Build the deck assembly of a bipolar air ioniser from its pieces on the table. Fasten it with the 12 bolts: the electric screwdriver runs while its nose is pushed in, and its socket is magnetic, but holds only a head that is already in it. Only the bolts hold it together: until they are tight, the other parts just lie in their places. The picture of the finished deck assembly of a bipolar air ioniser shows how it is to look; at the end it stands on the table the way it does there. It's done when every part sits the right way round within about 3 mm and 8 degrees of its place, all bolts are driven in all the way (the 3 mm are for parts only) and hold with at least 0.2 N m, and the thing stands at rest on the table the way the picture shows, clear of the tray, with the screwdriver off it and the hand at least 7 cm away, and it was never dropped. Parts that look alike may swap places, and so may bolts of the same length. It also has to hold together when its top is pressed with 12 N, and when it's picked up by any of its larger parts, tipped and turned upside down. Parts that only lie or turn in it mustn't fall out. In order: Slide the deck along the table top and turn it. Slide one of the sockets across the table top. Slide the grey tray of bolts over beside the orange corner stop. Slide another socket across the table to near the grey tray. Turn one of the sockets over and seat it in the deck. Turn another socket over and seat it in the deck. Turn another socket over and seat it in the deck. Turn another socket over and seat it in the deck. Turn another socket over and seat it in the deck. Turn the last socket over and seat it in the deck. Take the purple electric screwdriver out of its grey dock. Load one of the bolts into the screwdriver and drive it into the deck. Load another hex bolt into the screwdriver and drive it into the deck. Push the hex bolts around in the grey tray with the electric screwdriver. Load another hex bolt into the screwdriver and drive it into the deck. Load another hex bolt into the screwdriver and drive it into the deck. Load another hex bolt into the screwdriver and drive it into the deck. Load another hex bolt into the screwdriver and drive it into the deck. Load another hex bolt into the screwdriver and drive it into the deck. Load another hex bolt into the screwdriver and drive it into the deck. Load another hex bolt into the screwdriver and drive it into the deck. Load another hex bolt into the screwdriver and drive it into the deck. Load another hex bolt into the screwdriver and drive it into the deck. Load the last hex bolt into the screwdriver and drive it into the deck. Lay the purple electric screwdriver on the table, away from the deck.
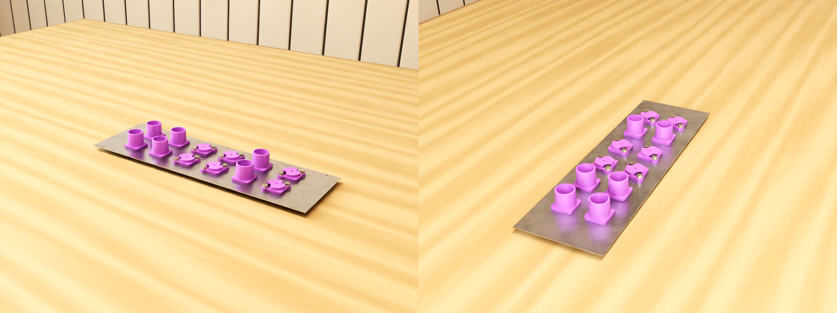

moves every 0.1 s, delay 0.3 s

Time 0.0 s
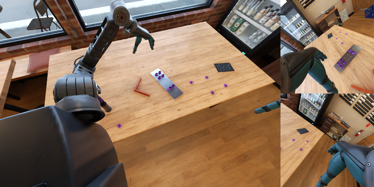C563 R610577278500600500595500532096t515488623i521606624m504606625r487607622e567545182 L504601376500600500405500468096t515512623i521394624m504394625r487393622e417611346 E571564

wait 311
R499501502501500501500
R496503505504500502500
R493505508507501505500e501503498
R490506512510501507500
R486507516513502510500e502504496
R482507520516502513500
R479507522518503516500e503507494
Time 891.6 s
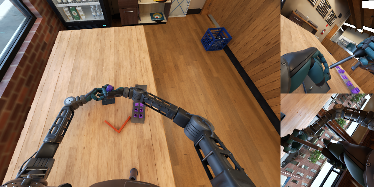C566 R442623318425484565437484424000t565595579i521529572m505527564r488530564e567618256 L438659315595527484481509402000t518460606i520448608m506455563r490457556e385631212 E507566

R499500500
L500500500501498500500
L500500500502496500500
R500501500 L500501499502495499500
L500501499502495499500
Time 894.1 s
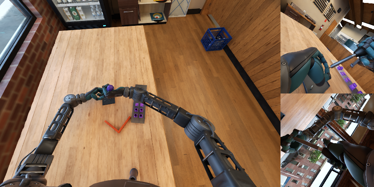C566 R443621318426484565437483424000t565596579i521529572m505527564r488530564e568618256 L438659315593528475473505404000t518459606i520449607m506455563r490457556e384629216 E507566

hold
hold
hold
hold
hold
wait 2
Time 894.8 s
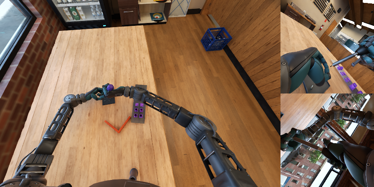C566 R444620317426484565437484424000t565596579i521529572m505527564r488530564e569617256 L438659315593528476473505404000t518460606i519450607m506455563r490457556e384629216 E507566

hold
hold
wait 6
R508498499498501496500 L499500501502502502500t500497498i500502499m500500501r500500501
R520497498496501492500 L499499502504504504500t500501499i500497500m500501505r500501505
R531499498494502487500 L508498503507508508500t500506501i499492501m500501510r500500507
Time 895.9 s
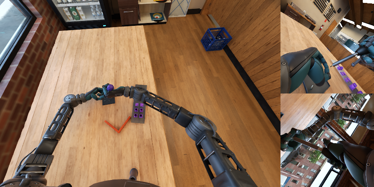C566 R444620317426484565437484424000t565596579i521529572m505527564r488530564e569617256 L438659315593528476473505404000t518460606i519450607m506455563r490457556e384629216 E507566

R537502497493502484500 L522498502509511512500t500507501i499491501m500500506r500502508
R539504496493501484500 L529498501511513515500m500500503r500501505
R540505495493501484500 L530498500512514515500m500500502r500501503e495492519
R541507494493502484500 L529498500512513515500
R544509494494502486500 L529498500511513515500m500500502
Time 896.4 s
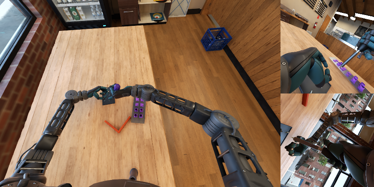C566 R460622315427507568432491427000t565596579i521529572m505527564r488530564e589603259 L445659315582547466456512411002t518466606i518441608m506456571r490459565e383627223 E507566

R546512492495501490500e531466491 L530498500511513515500m500500502
R546514491497500494500 L531499499512513515500
R542517492499500497500 L530499499512513515500
R535520493 L530498499511514515500
R523520495499500499500 L529499499511514515500
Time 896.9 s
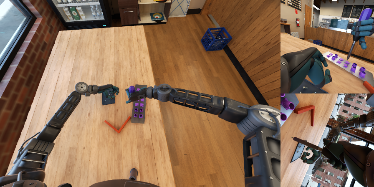C566 R486630317432528568429499430000t565596579i521529572m505527564r488530564e610586262 L462661321555575463432514428003t518467607i518440608m506457574r490459566e385626239 E507566

R510518498 L529500500512513515500
R501512499 L529500499512513515500
R499505500 L529499498511513514500
L521500499508509510500
hold
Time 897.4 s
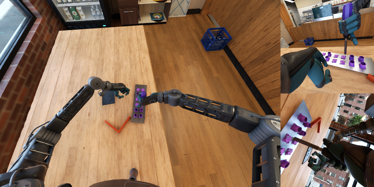C566 R495638309433529568429499430000t565596579i521529572m505527564r488530564e613588249 L475660314522593471413505450003t518467607i518440608m506457574r490459566e389623246 E507566

L501500500501501501500
hold
hold
hold
hold
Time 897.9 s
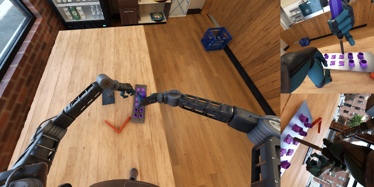C566 R495638309433529568429500430000t565596579i521529572m505527564r488530564e613588249 L480660314511597477409500458003t518467607i518440608m506457574r490459566e393622251 E507566

hold
hold
hold
hold
hold
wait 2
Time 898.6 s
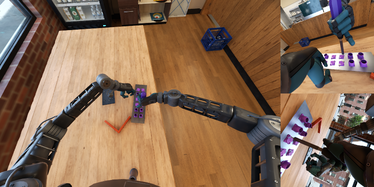C566 R495638309433529568429500430000t565596579i521529572m505527564r488530564e613588249 L480660314511597477409500458003t518467607i518440608m506457574r490459566e393622251 E507566

hold
hold
hold
hold
hold
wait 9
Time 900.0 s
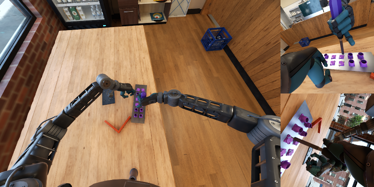C566 R495638309433529568429500430000t565596579i521529572m505527564r488530564e613588249 L480660314511597477409500458003t518467607i518440608m506457574r490459566e393622251 E507566

hold
hold
hold
hold
hold
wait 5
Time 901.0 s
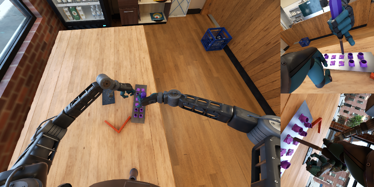C566 R495638309433529568429500430000t565596579i521529572m505527564r488530564e613588249 L480660314511597477409500458003t518467607i518440608m506457574r490459566e393622251 E507566

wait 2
R501501500
R503503499
R502504499
R500503500
R499501500
R500500499
R502501500
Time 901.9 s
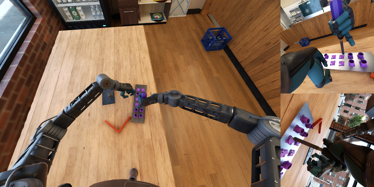C566 R496639309433529568429500430000t565596579i521529572m505527564r488530564e614589248 L480660314511597477409500458003t518467607i518440608m506457574r490459566e393622251 E507566

R502501501
R501501502
R499501502
R499501500
R499501499
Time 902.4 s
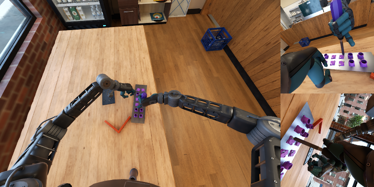C566 R496639309433529568429499430000t565596579i521529572m505527564r488530563e614589248 L480660314511597477409500458003t518467607i518440608m506457574r490459566e393622251 E507566

R500501498
hold
R502501500
R502501501
hold
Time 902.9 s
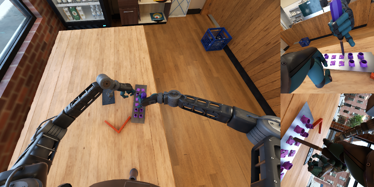C566 R497641315433530568429500430000t565596579i521529572m505527564r488530563e616591255 L482662320511597477409500458003t518467607i518440608m506457574r490459566e395624256 E507566

R500501501
hold
R499501499
R500501499
hold
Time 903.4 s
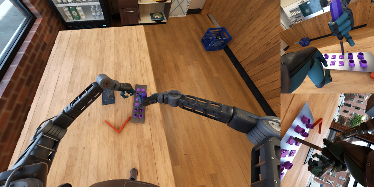C566 R498642315433530568429499430000t565596579i521530572m505527564r488530563e616591255 L482662320511597477409500458003t518467607i518440608m506457574r490459566e395624256 E507566

R501502499
hold
hold
hold
hold
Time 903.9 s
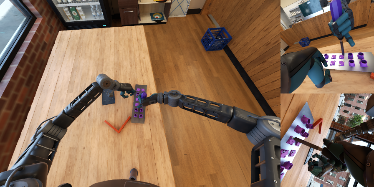C566 R498642315433530568429499430000t565596579i521530572m505527564r488530563e616591255 L482662320511597477409500458003t518467607i518440608m506457574r490459566e395624256 E507566

hold
hold
hold
R501499499
R500497499
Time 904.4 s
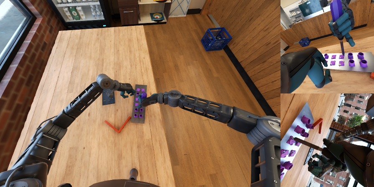C566 R498642315433530568429500430000t565596579i521530572m505527564r488530563e616591255 L482662320511597477409500458003t518467607i518440608m506457574r490459566e395624256 E507566

R500496500
hold
R500497501
hold
hold
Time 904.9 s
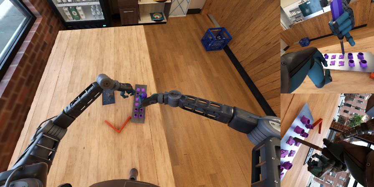C566 R496639309433530568429500430000t565596579i521530572m505527564r488530563e614588248 L480660314511597477409500458003t518467607i518440608m506457574r490459566e393622251 E507566

hold
hold
hold
hold
hold
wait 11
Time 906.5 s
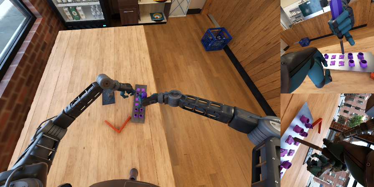C566 R496638309433529568429500430000t565596579i521530572m505527564r488530563e614588248 L480660314511597477409500458003t518467607i518440608m506457574r490459566e393622251 E507566

hold
hold
hold
hold
hold
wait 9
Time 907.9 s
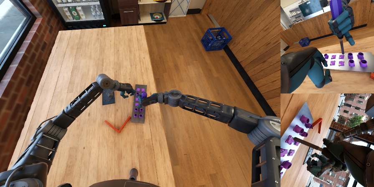C566 R496638309433529568429500430000t565596579i521530572m505527564r488530563e614588248 L480660314511597477409500458003t518467607i518440608m506457574r490459566e393622251 E507566

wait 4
R500500500
R500501500
R500502500
R500502500
hold
R500501499
R501501499
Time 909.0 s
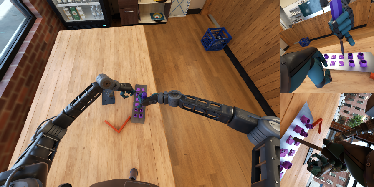C566 R496639309433529568429500430000t565596579i521530572m505527564r488530563e614589248 L480660314511597477409500458003t518467607i518440608m506457574r490459566e393622251 E507566

R502501500
R502501501
R500501502
R499501501
R498499500
R498499499
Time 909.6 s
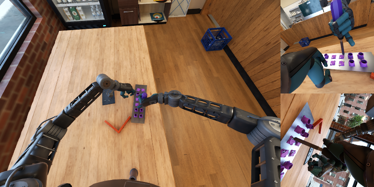C566 R498642315433530568429500430000t565596579i521530572m505527564r488530563e616591254 L482662320511597477409500458003t518467607i518440608m506457574r490459566e395624256 E507566

R500499498
R502499499
R503500501
hold
R500500502
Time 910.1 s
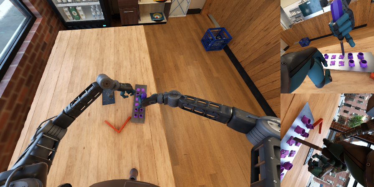C566 R496640308433529568429500430000t565595579i521530572m505527564r488530563e614589248 L480660314511597477409500458003t518467607i518440608m506457574r490459566e393622251 E507566

R498499501
R498499500
hold
hold
R501500499
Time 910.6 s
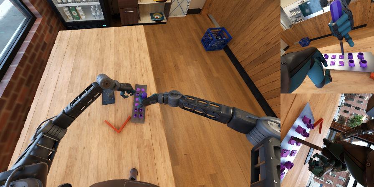C566 R496640309433529568429500430000t565595579i521530572m505527564r488530563e613589248 L480660314511597477409500458003t518467607i518440608m506457574r490459566e393622251 E507566

hold
hold
hold
hold
hold
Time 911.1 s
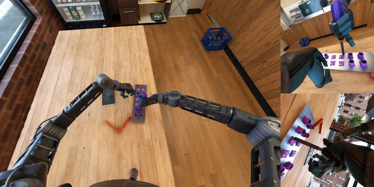C566 R496640309433529568429500430000t565595579i521530572m505527564r488530563e614590248 L480660314511597477409500458003t518467607i518440608m506457574r490459566e393622251 E507566

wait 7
R500500501
hold
R501500501
hold
R501501501
hold
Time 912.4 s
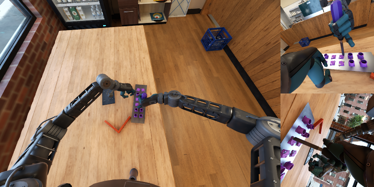C566 R496640309433529568429500430000t565595579i521530572m505527564r488530563e614590248 L480660314511597477409500458003t518467607i518440608m506457574r490459566e393622251 E507566

R500500500
hold
R501500500
hold
R500500501
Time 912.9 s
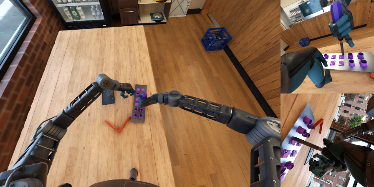C566 R496641309433529568429500430000t565595579i521530572m505527564r488530563e614590248 L480660314511597477409500458003t518467607i518440608m506457574r490459566e393622251 E507566

R499500502
R499500501
R499500499
hold
R500500499
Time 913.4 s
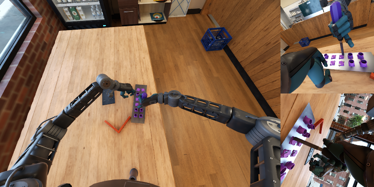C566 R496641309433530568429499430000t565595579i521530572m505527564r488530563e613590248 L480660314511597477409500458003t518467607i518440608m506457574r490459566e393622251 E507566

R501500500
R501501501
R500501501
hold
R499501500
hold
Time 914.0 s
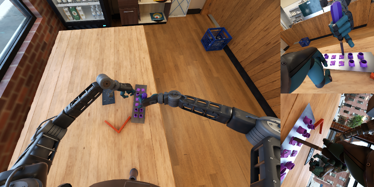C566 R496641309433530568429500430000t565595579i521530572m505527564r488530563e613590248 L480660314511597477409500458003t518467607i518440608m506457574r490459566e393622251 E507566

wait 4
R500499499
hold
R500499498
R501499498
R501499500
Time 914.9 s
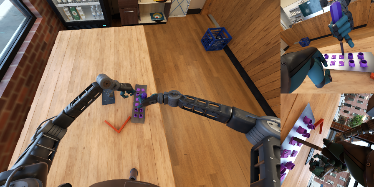C566 R498643315433530568429500430000t565595579i521530572m505527564r488530563e616592254 L482662320511597477409500458003t518467607i518440608m506457574r490459566e395624256 E507566

R501499502
R500499502
R499499501
R497499500
R498500499
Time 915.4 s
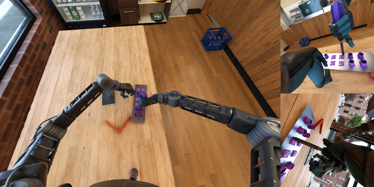C566 R496641309433529568429500430000t565595579i521530572m505527564r488530563e614590248 L480660314511597477409500458003t518467607i518440608m506457574r490459566e393622251 E507566

R500500498
R502500499
R502500500
R501500501
R500500501
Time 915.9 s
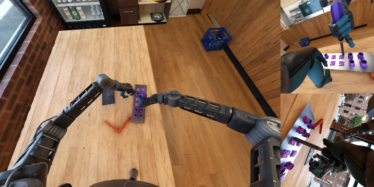C566 R496641309433529568429500430000t566595579i521530572m505527564r488530563e614590248 L480660314511597477409500458003t518467607i518440608m506457574r490459566e393622251 E507566

R499500501
hold
hold
hold
hold
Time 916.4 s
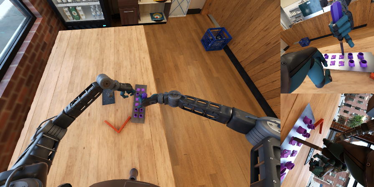C566 R496641309433530568429500430000t566595579i521530572m505527564r488530563e613590248 L480660314511597477409500458003t518467607i518440608m506457574r490459566e393622251 E507566

hold
R500500500
R500502500
R500503500
R499505500
R499505500
R500505500
R500505500
hold
